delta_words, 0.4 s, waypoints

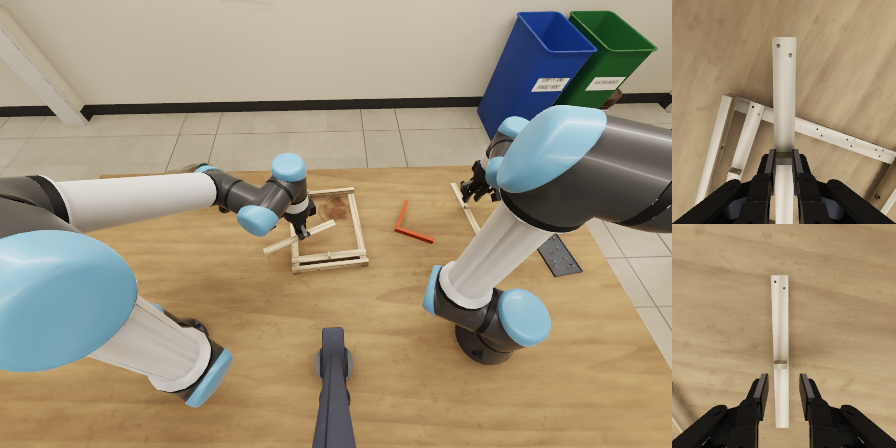R 466 776 602, 0 100 -1, -99 -1 -17, 34. L -112 758 451, -2 100 -1, -46 0 89, 17. Camera 850, 0 85 53, 100 0 0

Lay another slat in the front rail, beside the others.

R down 6 tipaway 0 L right 67 down 6 away 7 cw 16 tipright 1 close 17
